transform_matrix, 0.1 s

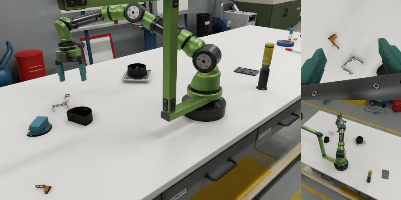R 462 313 848, -16 5 -99, -81 -57 10, 94. Camera -573 751 1269, 69 -58 -44, -65 -76 -2
matrix: 0.559 -0.814 -0.158 0.462 -0.819 -0.571 0.047 0.313 -0.128 0.104 -0.986 0.848; gripper: 0.094

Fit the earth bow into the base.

matrix: 0.819 -0.546 -0.178 0.445 -0.545 -0.836 0.057 0.348 -0.180 0.051 -0.982 0.834
